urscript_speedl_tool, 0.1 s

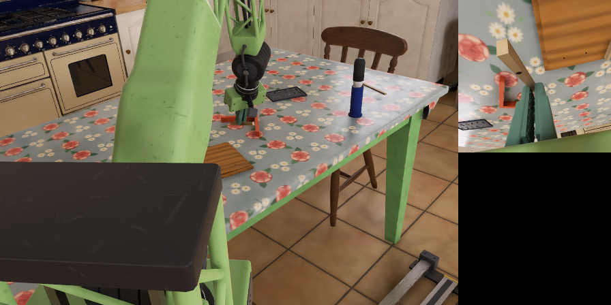R -7 544 1119, -17 92 36, -90 1 -45, 4. Base. Camera 633, -4 50 87, 100 7 0

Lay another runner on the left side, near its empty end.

speedl(in_tool([0.021, 0.059, 0.014, 0.01, -0.31, 0.05]), a=5)
rq_move(255)
set_base([0.000, 0.000, 0.00])
